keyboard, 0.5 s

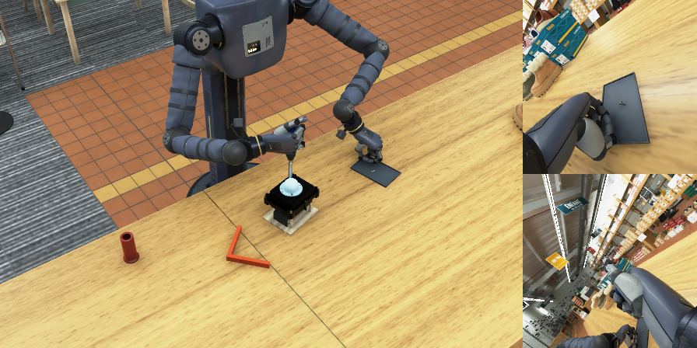R 116 1090 1436, 63 -12 77, 76 -13 -64, 0, tips 68 94 79, 21 38 76, 6 30 66, -11 29 65, -28 40 74. L 371 1414 1618, 3 100 -1, -94 3 35, 0, tips 18 -40 106, 19 -53 107, 6 -44 66, -10 -42 59, -22 -40 54. Base. Camera 1415, 0 67 74, 100 1 0

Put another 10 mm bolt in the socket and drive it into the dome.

L> a1 f3 thumb 0 3 1 index 0 -4 2
